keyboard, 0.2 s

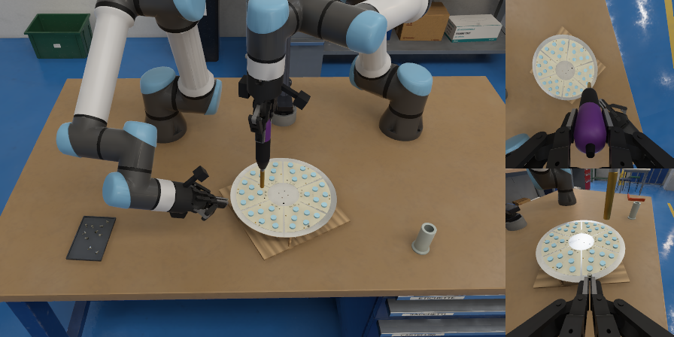R -85 884 768, 76 55 35, 41 1 -91, 2. L 27 651 787, -1 100 -1, -35 -1 -94, 35. Camera 1034, 0 70 71, 100 0 0

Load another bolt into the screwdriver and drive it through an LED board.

R> d41 r11 w3 i3 q3 l6 x2 L> x10
